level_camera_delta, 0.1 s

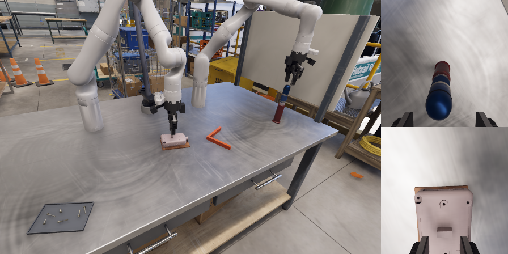R -58 464 754, 0 100 0, -23 0 97, 32. L 559 289 1027, 0 100 0, 3 0 -100, 63. Camera 554, 3 52 86, 100 -6 0

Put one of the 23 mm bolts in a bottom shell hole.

R500500500500500500540
